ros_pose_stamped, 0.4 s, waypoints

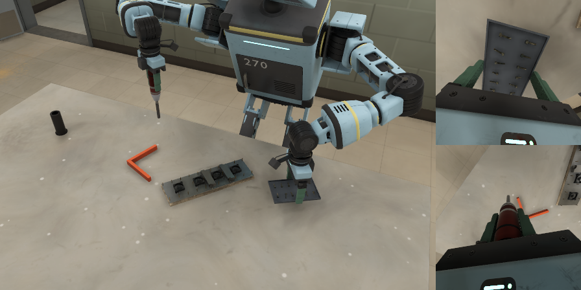R 407 -327 252, 0 0 -100, 50 87 0, 37. L 511 237 67, -1 1 -100, -85 -52 0, 96. Base. Camera 1352 357 921, -70 -32 -64, -42 91 0
right_pose: {position: {x: 0.4069, y: -0.3266, z: 0.2520}, orientation: {x: 0.256, y: 0.967, z: -0.001, w: 0.002}}
right_gripper: {position: 0.0368}
left_pose: {position: {x: 0.5107, y: 0.2370, z: 0.0674}, orientation: {x: -0.871, y: 0.491, z: 0.006, w: 0.003}}
left_gripper: {position: 0.0959}
base: {forward: 0.0000, left: 0.0000, turn_left: 0.000}

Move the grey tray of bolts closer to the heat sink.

right_pose: {position: {x: 0.4061, y: -0.3266, z: 0.2540}, orientation: {x: 0.256, y: 0.967, z: -0.002, w: 0.002}}
right_gripper: {position: 0.0267}
left_pose: {position: {x: 0.5160, y: 0.2166, z: 0.0374}, orientation: {x: -0.870, y: 0.493, z: 0.001, w: 0.004}}
left_gripper: {position: 0.0879}
base: {forward: 0.0000, left: -0.0002, turn_left: 0.000}
